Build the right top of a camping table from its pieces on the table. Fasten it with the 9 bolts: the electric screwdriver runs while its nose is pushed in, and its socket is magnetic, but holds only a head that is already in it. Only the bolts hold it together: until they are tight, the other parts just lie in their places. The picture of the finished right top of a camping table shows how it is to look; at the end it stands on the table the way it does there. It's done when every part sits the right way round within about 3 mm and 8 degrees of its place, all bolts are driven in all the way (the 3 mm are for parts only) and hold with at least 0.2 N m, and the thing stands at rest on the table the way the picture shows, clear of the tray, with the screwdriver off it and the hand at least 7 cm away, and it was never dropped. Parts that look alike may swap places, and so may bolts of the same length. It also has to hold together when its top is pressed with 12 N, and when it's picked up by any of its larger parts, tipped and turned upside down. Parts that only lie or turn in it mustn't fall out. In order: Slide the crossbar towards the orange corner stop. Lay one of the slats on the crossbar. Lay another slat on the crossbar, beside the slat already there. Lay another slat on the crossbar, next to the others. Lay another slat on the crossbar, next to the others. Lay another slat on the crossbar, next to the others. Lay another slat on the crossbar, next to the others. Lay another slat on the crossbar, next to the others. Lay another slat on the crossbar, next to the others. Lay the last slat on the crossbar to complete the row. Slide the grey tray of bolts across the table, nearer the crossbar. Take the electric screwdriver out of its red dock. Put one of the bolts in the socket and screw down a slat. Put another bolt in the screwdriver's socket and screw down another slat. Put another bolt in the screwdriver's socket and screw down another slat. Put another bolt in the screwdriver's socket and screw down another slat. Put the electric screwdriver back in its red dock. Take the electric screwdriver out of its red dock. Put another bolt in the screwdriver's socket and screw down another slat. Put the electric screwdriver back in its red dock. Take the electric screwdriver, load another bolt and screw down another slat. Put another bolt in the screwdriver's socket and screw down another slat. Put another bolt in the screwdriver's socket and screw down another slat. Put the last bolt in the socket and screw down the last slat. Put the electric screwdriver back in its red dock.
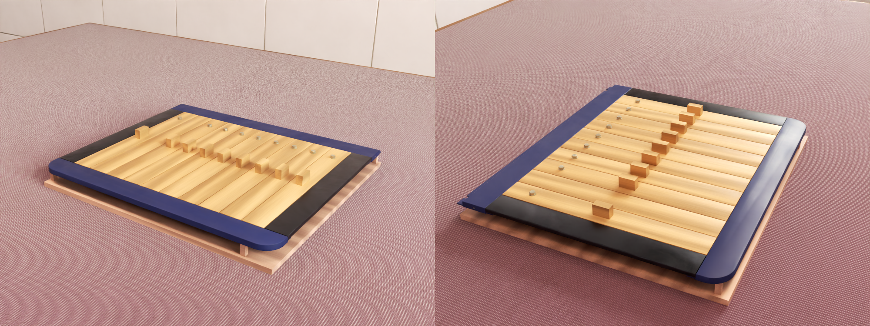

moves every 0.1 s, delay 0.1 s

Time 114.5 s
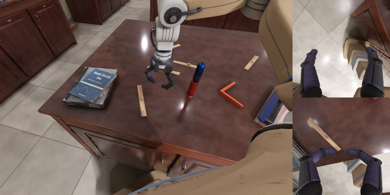C550 R512604354499600503583503444030t500477630i500523631e562518335 L371576275500600500579500561126t500575646i500426647e379502222 E472550

R499515538514496499500
R501515539515496498500
R503515539517496497500
R506515539517496496500
R508516537517496495500e491520504
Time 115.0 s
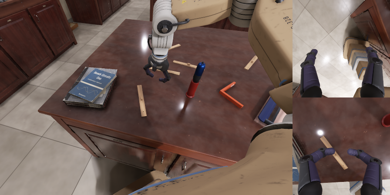C550 R512613375502596529587513453030t500477630i500523631e556524336 L371576275500600500579500561126t500575646i500426647e379502222 E472550

R510517537517496493500e492525505
R513518535517496492500 Le501500504
R516517534518496490500
R519520533518496488500e490531501
R520517533519496487500e491534501 Le501500504
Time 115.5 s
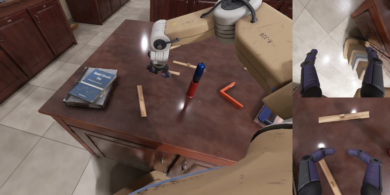C550 R518622393511585552592512462030t500477630i500523631e553534338 L371576275500600500579500561126t500575646i500426647e378502222 E472550

R522519528518497486500e491535499
R520517522515497488500e493533498
R515509516511498491500
R511507508508499494500
R506502504505499496500
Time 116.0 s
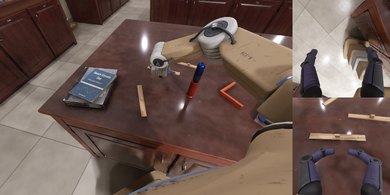C550 R528630407523565573595501469030t500477630i500523631e549549337 L371576275500600500579500561126t500575646i500426647e378502222 E472550

hold
hold
hold
hold
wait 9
R501499501
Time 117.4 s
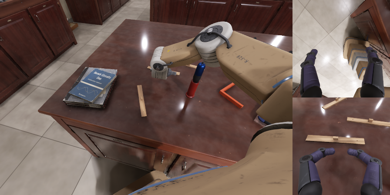C550 R529631408525561575595499469030t500477630i500523631e549551337 L371576275500600500579500561126t500575646i500426647e379502222 E472550

R501500503
R501502509e495510498
R500503517500501500500
R500505521500502501500e486520494
R500506523
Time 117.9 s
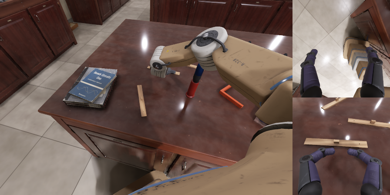C550 R529633414526561575595498468030t500477630i500523631e546553336 L371576275500600500579500561126t500575646i500426647e378502222 E472550

R501506521501501500500
R497503519501500501500
R496505513501499501500e471532478
R497509505501498501500e488525485
R508511500501501499500e504516495
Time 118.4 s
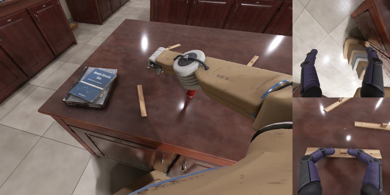C550 R527638424526561575595500468030t500477630i500523631e534569328 L371576275500600500579500561126t500575646i500426647e379502222 E472550

R508505500
R506502499
R502499497500500500500
hold
hold
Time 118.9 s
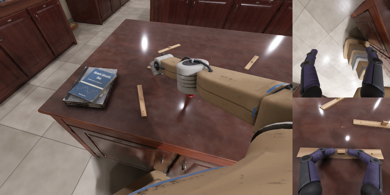C550 R529639425528561575594499466029t500477630i500522630e535570328 L371575275500600500579500561126t500575646i500426647e379502222 E472550

Rt500506500i500495500
hold
hold
R501499497t500502500i500495500
Rt500502500
